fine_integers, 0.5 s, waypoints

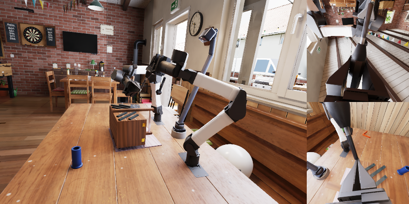R 293 26 324, -30 86 -41, 90 40 19, 1. L 248 54 439, 36 -92 17, 89 39 24, 34. Camera 474 923 483, -28 -93 -24, -96 27 7
29327,2630,32357,-10410,-18437,-9040,143,24840,5436,43854,9534,10815,-7907,3426

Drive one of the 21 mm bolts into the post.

29554,2617,31852,-10642,-18675,-8985,0,24840,5437,43854,9557,10929,-7904,2448
